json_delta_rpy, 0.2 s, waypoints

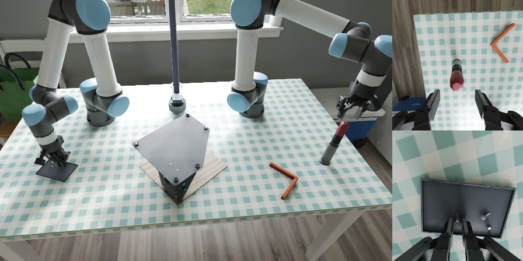R 393 -530 788, -1 0 -100, -27 -96 0, 14. L 469 662 1040, -1 -1 -100, -4 -100 1, 60. Camera 1165 -8 1638, -74 7 -67, 9 100 1

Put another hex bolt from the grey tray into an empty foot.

{"right": {"position": {"x": 0.0, "y": 0.0, "z": -1.0}, "grip": 0.09}, "left": {"position": {"x": 0.0, "y": 0.0, "z": 0.1}, "rotation": {"roll": 0.0, "pitch": -0.1, "yaw": 0.0}}}
